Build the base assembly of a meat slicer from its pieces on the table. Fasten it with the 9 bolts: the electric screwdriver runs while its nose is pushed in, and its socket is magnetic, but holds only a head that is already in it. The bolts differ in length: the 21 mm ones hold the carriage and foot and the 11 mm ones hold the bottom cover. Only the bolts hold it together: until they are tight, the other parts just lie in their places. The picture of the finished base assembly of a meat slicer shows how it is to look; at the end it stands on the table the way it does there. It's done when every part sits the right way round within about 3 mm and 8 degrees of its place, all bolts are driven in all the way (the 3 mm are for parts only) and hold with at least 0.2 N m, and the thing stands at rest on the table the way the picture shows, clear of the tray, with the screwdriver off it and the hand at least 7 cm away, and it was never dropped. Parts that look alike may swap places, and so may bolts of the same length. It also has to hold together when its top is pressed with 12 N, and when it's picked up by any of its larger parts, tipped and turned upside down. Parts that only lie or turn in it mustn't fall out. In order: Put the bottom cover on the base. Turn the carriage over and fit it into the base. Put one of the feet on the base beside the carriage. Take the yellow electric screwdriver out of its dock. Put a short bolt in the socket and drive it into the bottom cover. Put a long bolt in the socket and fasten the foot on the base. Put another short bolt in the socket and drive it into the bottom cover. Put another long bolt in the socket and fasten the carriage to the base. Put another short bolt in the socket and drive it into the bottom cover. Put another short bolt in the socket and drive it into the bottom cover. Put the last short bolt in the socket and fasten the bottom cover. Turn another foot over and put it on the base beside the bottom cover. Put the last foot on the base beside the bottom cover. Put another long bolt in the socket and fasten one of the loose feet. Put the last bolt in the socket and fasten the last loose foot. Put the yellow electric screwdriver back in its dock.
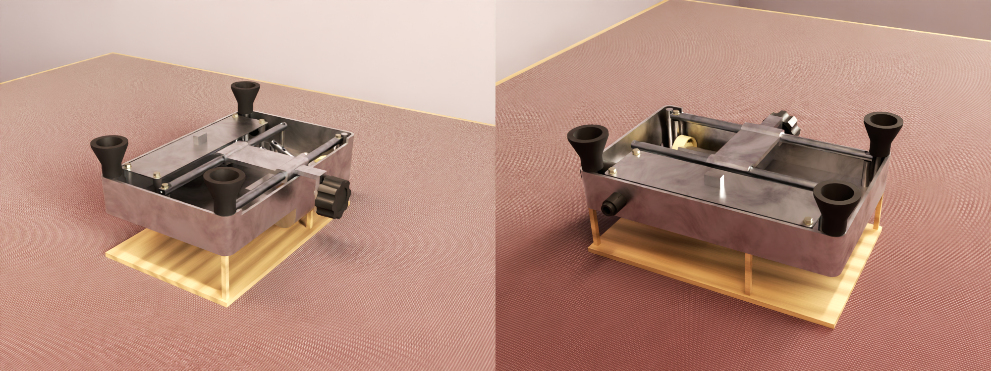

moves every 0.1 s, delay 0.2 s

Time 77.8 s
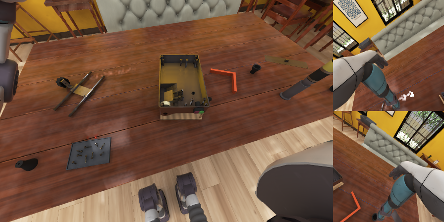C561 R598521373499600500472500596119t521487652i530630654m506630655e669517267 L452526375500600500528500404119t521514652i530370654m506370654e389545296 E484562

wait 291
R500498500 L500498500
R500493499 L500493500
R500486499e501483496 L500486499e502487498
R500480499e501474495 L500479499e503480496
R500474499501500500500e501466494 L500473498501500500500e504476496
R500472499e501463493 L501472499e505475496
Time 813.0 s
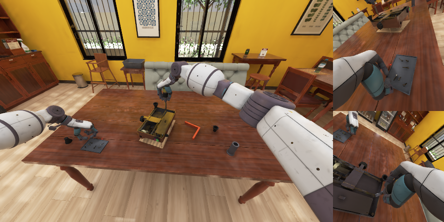C538 R497608425510599505413506550022t521531652i533574654m508573654e585558323 L364657370501599483417492446002t524458633i527425636m509446593e343565264 E500538

R499499500
R498498501
hold
R499498501
hold
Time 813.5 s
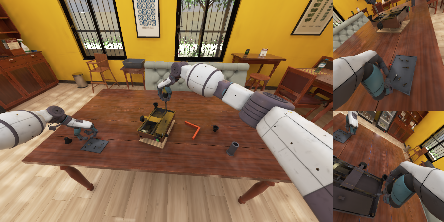C538 R497608425509599505413506550022t521531652i533574654m508573654e585559323 L364657370501599483417492446002t524458633i527425636m509446593e343565264 E500538

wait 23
Rt502521494
hold
hold
hold
hold
hold
hold
hold
hold
hold
hold
hold
hold
hold
hold
hold
hold
Rt501521494
hold
hold
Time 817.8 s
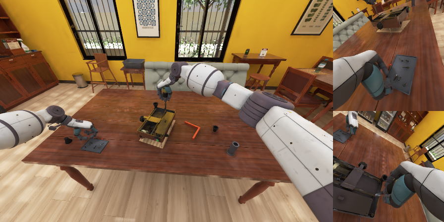C538 R497608425509599505413506550022t521531652i533574654m508573654e585559324 L364657370501599483417492446002t524458633i527425636m509446593e343565264 E500538

hold
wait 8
R499498501
Rt502521494
hold
hold
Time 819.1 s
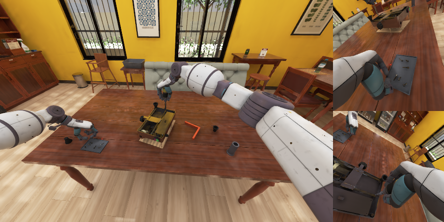C538 R497608426509599505413506550022t521531652i533574654m508573654e584559324 L364657370501599483417492446002t524458633i527425636m509446593e343565264 E500538

hold
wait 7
Rm501495498
hold
hold
hold
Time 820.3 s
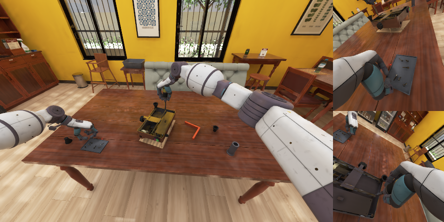C538 R497608426509599505413506550022t521531652i533574654m509574654e584559324 L364657370501599483417492446002t524458633i527425636m509446593e343565264 E500538

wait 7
Rm499495498
Rt503521494
hold
hold
hold
hold
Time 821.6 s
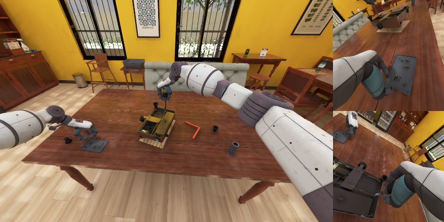C538 R497608426509599505413506550022t521531652i533574654m509574654e584559324 L364657370501599483417492446002t524458633i527425636m509446593e343565264 E500538

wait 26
R500499499
hold
R501499499
hold
R500499499
R500500499
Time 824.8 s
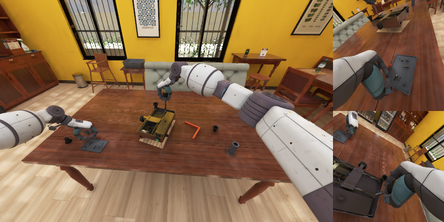C538 R497608425509599505413506550022t521531652i533574654m508574654e585559323 L364657370501599483417492446002t524458633i527425636m509446593e343565264 E500538

R500501499
R500502500
R500501500
R500501500
hold
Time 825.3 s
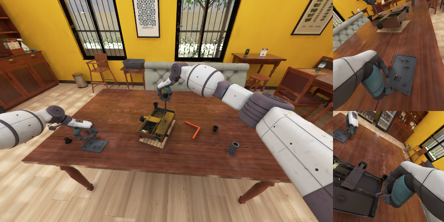C538 R497609425509599505413506550022t521531652i533574654m508574654e585559323 L364657370501599483417492446002t524458633i527425636m509446593e343565264 E500538

R500499499
hold
hold
hold
hold
hold
hold
hold
hold
hold
hold
hold
hold
hold
hold
hold
hold
hold
hold
hold
hold
hold
hold
hold
Rt502520495
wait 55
R499499500m500494497
R498499499500500499500
R498500499t502521494
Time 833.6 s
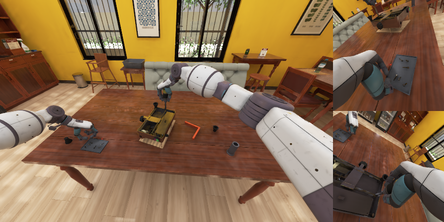C538 R497609425509599505413505550023t521531652i533574654m508574654e585560323 L364657370501599483417492446002t524458633i527425636m509446593e343565264 E500538

R499501499m500495498
R500503499
R500503499
R500504500
hold
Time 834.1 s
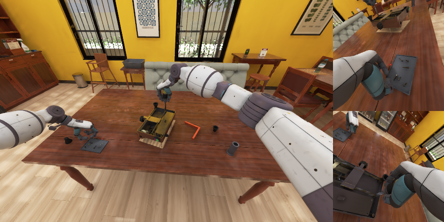C538 R497610425510599505413506550022t521531652i533574654m509573654e584560323 L364657370501599483417492446002t524458633i527425636m509446593e343565264 E500538

hold
R500503499
hold
R501504499
R501504500
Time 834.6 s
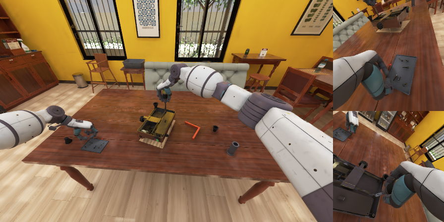C538 R497610425510599505413506550022t521531652i533574654m509573654e584560324 L364657370501599483417492446002t524458633i527425636m509446593e343565264 E500538

R501504501
hold
R500504501t503521494
hold
R499504500
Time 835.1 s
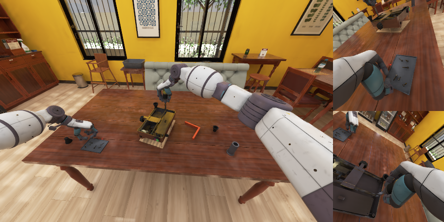C538 R497611425510599505413506550022t521531652i533574654m509573654e584560324 L364657370501599483417492446002t524458633i527425636m509446593e343565264 E500538

hold
R500505500
hold
hold
hold
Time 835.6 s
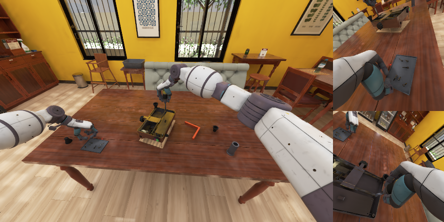C538 R497611426510599505414506550022t521531652i533574654m509573654e584560324 L364657370501599483417492446002t524458633i527425636m509446593e343565264 E500538

hold
hold
R501505499
hold
R500505500
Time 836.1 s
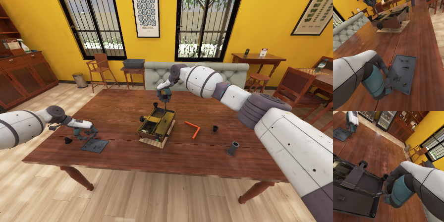C538 R497611425510599505413506550022t521531652i533574654m509573654e584560324 L364657370501599483417492446002t524458633i527425636m509446593e343565264 E500538

hold
hold
hold
hold
hold
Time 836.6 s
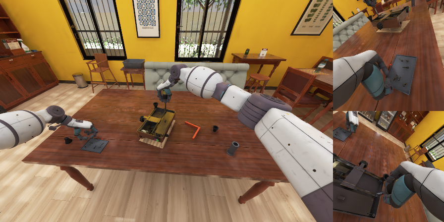C538 R497611425510599505413506550022t521531652i533574654m509573654e584561324 L364657370501599483417492446002t524458633i527425636m509446593e343565264 E500538

R500505500
hold
hold
hold
Rt504521494
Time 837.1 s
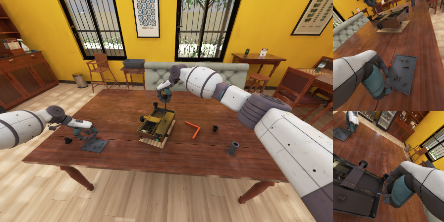C538 R497612425510599505413506550022t521531652i533574654m509573654e584561324 L364657370501599483417492446002t524458633i527425636m509446593e343565264 E500538

R501505499
hold
R500505500
hold
hold
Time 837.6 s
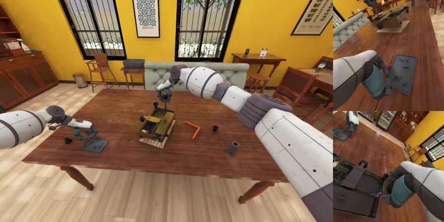C538 R497612425510599506413506550022t521531652i533574654m509573654e584561324 L364657370501599483417492446002t524458633i527425636m509446593e343565264 E500538

hold
hold
hold
hold
hold
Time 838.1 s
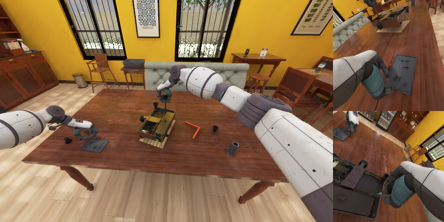C538 R497612425510599505413506550022t521531652i533574654m509573654e584561324 L364657370501599483417492446002t524458633i527425636m509446593e343565264 E500538

hold
hold
hold
hold
hold
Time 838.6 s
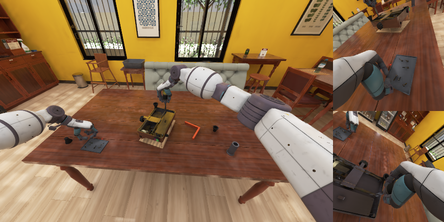C538 R497612425510599505413506550023t521531652i533574654m509573654e584561324 L364657370501599483417492446002t524458633i527425636m509446593e343565264 E500538

hold
hold
Rm500494497
hold
hold
hold
hold
hold
hold
hold
Rt505521495
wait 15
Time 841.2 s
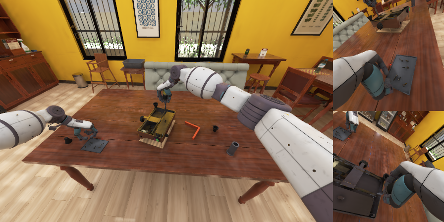C538 R497612425510599506413506550023t521531652i533574654m509573654e584561323 L364657370501599483417492446002t524458633i527425636m509446593e343565264 E500538

hold
hold
Rt505521494
hold
hold
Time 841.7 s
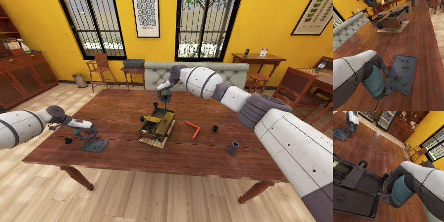C538 R497612425510599506413506550023t521531652i533574654m509573654e584561323 L364657370501599483417492446002t524458633i527425636m509446593e343565264 E500538

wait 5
Rt505521495
hold
hold
hold
R500505499
hold
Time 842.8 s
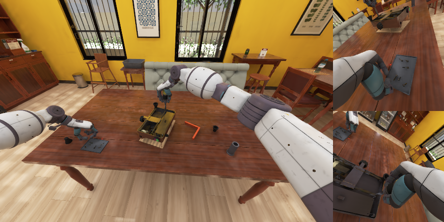C538 R497612425510599506413506550023t521531652i533574654m509573654e584561323 L364657370501599483417492446002t524458633i527425636m509446593e343565264 E500538

R500505500
Rt510522494i498489496
R500505500
Rt507522494m499494498
hold
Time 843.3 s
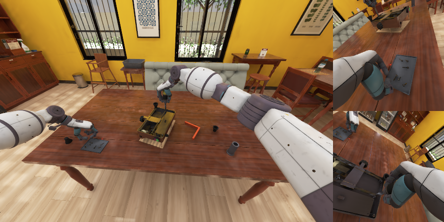C538 R497612426510599506413506549023t520530652i533573653m509573653e584561324 L364657370501599483417492446002t524458633i527425636m509446593e343565264 E500538

R500506499
hold
hold
R500505500
hold
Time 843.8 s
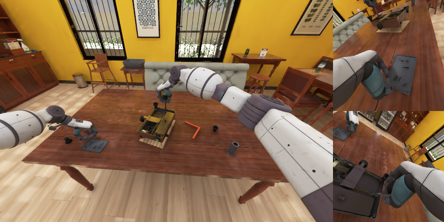C538 R497613425510599506413506550022t521531652i533574654m508573654e584561324 L364657370501599483417492446002t524458633i527425636m509446593e343565264 E500538

hold
hold
Re491533496
hold
hold
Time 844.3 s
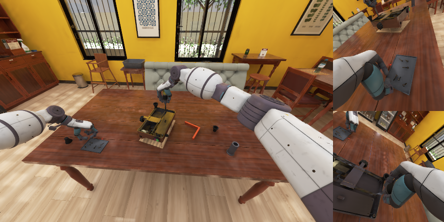C538 R497612426510599506413506550022t522531652i533574654m508573654e584561324 L364657370501599483417492446002t524458633i527425636m509446593e343565264 E500538

Rt502521495i498490497m500492496
Ri498491497
hold
hold
hold
Rt504522495
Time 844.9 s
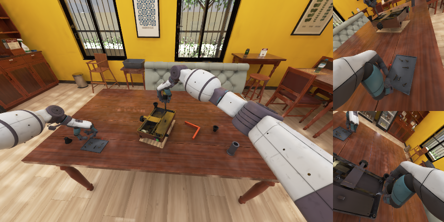C538 R497612425510599506413506550022t520531652i533574654m509573653e582569323 L364656370501599483417492446002t524458633i527425636m509446593e343565264 E500538

hold
hold
Rt504521494
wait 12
Rt505521495
hold
hold
Rt505522494
hold
hold
hold
hold
hold
hold
hold
hold
hold
hold
hold
R500504500 L501502499
R500502500 L502504497
R500498500 L503507493500501500500
R500495499 L504509491
R500489499 L505511491
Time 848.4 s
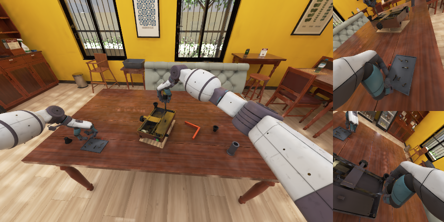C538 R497612425510599505413506550022t521531652i533574654m509573653e582568323 L365657370501599483417492446002t524458633i527425636m509446593e343565263 E500538

R500482499i498489496 L504510494
R499474499 L502508496
R500476499 L501506498
R500482500 L500505499
R500487501
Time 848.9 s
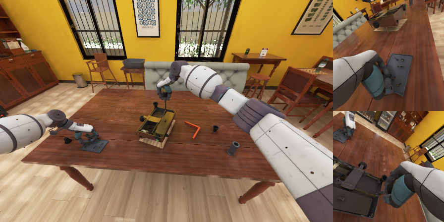C538 R497604425510599505413506550022t522531652i533574654m509573654e582565323 L366662366501599483416492446002t524458633i527425636m509446593e342567261 E500538

L500501500
R500497500
hold
hold
hold
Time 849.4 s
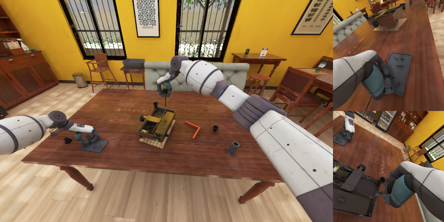C538 R497600425510599505413506550022t522531652i533574654m509573654e582563323 L366663366501599483416492446002t524458633i527425636m509446593e342567261 E500538

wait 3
Rt503521494 L500501499
L500502500
L500502500
hold
hold
Li499500501
Rm499493496
Lt500499500i500501501
Lt500495500i501504500
Li501505500
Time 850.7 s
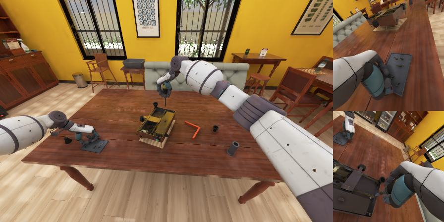C538 R497600425510599505413506550022t522531652i533574654m508573653e582563324 L366663366501599483416492446001t524458633i527426635m509446593e342567261 E500538

Lt500496500i501505500
Lt500496500i500504501
Li500504501
Lt500496500
Lt500500499i500501499
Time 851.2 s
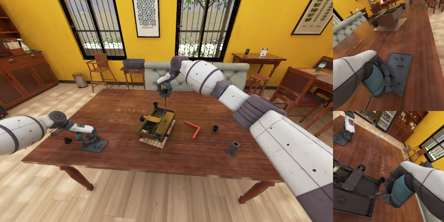C538 R497600425510599505413506550022t522531652i533574654m508573653e582563323 L366663366501599483416492446000t524452634i528433636m509446593e342567261 E500538

Lt500498498i500502498m500500498
Lt501496497i501504497m500501496
hold
Lm500500496
Lm500500496
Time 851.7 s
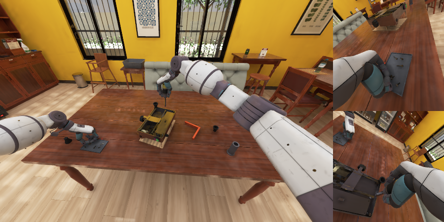C538 R497600425510599505413506550022t522531652i533574654m508573653e582563323 L366663366501599483416492446000t524451633i528434635m509447590e343567261 E500538

Lm500500496
Lm500500496
Lm500500496
Rm500493497 Lm500500496
Rt503521495 Lm500500496
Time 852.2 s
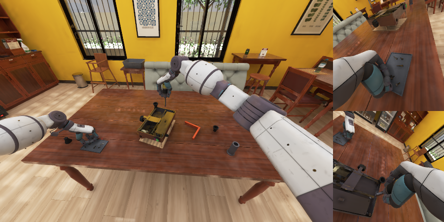C538 R497600425510599505413506550022t522531652i533574654m508573653e582563323 L366663366501599483416492446000t525451633i528434635m509446584e343567261 E500538

Lm500499497
L500497499
L500494500m500498499
L500492500
Rt502521494 L500492500t500497499
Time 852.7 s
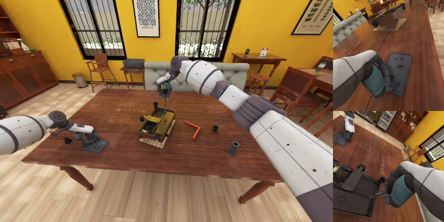C538 R497600425510599505413506550022t522531653i533575654m508573654e582563323 L366663366501599483416492446000t525451633i528434635m509445579e342567261 E500538

L500494500
hold
L500500500499500500500
hold
hold
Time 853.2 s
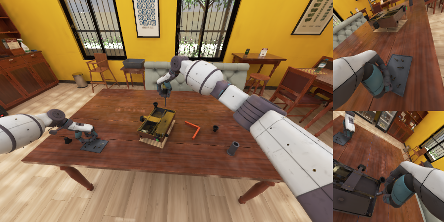C538 R497600425510599505413506550022t521531652i533575654m508573654e582563323 L366660366501599483416492446000t524451633i528434635m509444579e342566260 E500538

hold
R500498499
hold
Li500505498
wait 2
Li501504497
Lt501496498
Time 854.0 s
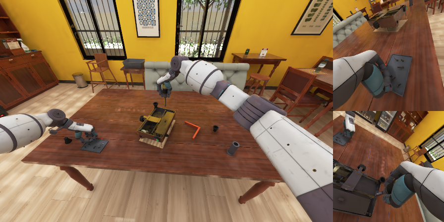C538 R497600425510599505413506550022t521531652i533575654m508573654e582563323 L366660366501598482416491446000t524451633i528434635m509444579e342566261 E500538

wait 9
Rm500493497
hold
hold
hold
hold
hold
hold
Li501505497
hold
hold
hold
L500498499t500497499
L500496499
R499497499 L501493501e499494501
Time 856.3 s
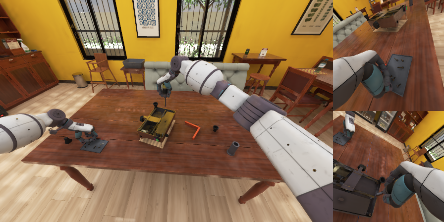C538 R497600425510599505413506550022t521531652i533575654m509573654e582563323 L366660366501598482416491446000t524451633i528434635m509444579e342566261 E500538

R496494497501499501500 L504489502499499499500
R492489494502498502500 L507485505497497499500i501504497
R487483490504496503500 L511482507495495498500t500498500m500500501
R480478486505495504500e507497498 L516479510493493496500m500501503
R474474481506494506500 L520478512491491495500i500503498
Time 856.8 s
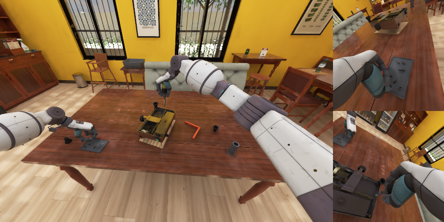C538 R495598424509599506413504549022t521531652i533575654m509573654e582563323 L368656367502598480417491445000t524451633i528434635m509444579e342564261 E500538

R470475476507492507500 L523480514490490494500t500498499m500501503
R468480473508491508500 L523481514490489494500
R466487471509490510500 L524481514490489493500
R464491469509489511500 L524480513490489493500
R464496467509489511500e506523492 L524480513491489492500e508497513
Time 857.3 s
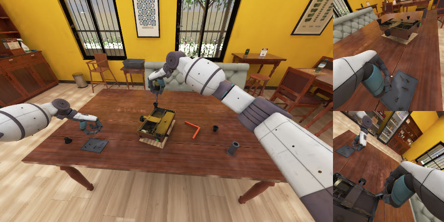C538 R481587414497598519408490537022t521531652i533575654m509573654e586565322 L379646373515593467426489434000t524451633i528434635m509445583e346563269 E500538

R464496466508489512500 L524480512491489492500
R466497465508489513500 L523481511491489492500
R467499465508488513500 L524482511492489491500
R468500465507488513500 L523482511492489491500
R468499464507488513500e495529489 L523482510492489491500
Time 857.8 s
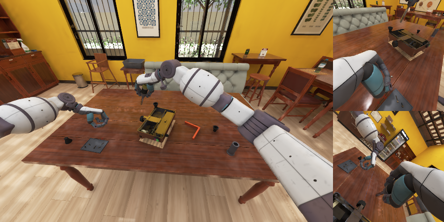C538 R462584398473591531407467516022t521531652i533575654m509573654e589578318 L392635379535583456438485423000t524451633i528434635m509445583e350562275 E500538

R469501466506489512500 L524481509493489490500
R473502471505491511500 L524481508494490490500
R476505477504493509500 L523483506494491491500e499498499
R480507485503494507500 L521483504495492492500
R484508492501496505500 L518484502496493494500
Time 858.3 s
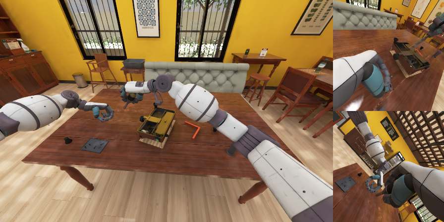C538 R445584381448578534416447493022t521531652i533575654m509573654e586593312 L405625384556569455451484414000t524451633i528434635m509445583e351563277 E500538

R488508498500498502500 L515487500498495496500i501504498
R492507500m500494497 L511490499499497497500
R496505501 L507493498
R498503501 Li501504497
L502499499
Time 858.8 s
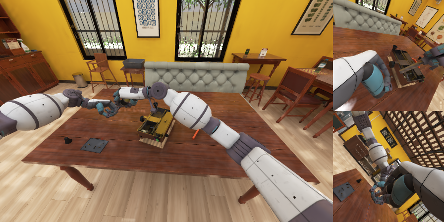C538 R437588377440573533420441487022t521531652i533575654m509573654e580600310 L415617385567561457459483411000t524451633i528434635m509445583e350562276 E500538

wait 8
L500499500
hold
hold
hold
hold
